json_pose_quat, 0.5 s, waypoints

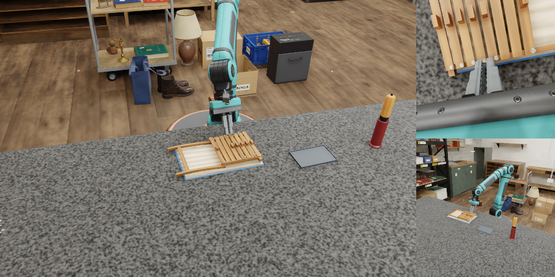R 427 -236 44, 44 -12 -89, -27 -96 0, 6. Base. Camera 1378 -928 855, -69 43 -58, 53 85 0
{"arm": {"position": [0.427, -0.236, 0.044], "rotation": [0.032, 0.963, -0.133, 0.230], "gripper": 0.006}, "base": [0.000, 0.000, 0.000]}

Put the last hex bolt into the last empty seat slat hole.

{"arm": {"position": [0.427, -0.237, 0.044], "gripper": 0.021}}
